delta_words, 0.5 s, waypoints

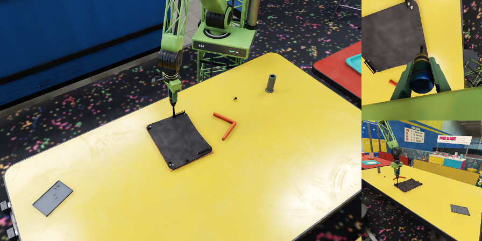R -70 1056 1121, 0 100 0, -45 0 89, 36. Base. Camera 1971, -2 73 68, 100 3 0

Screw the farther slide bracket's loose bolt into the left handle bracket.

R ccw 14 close 36 B500500500
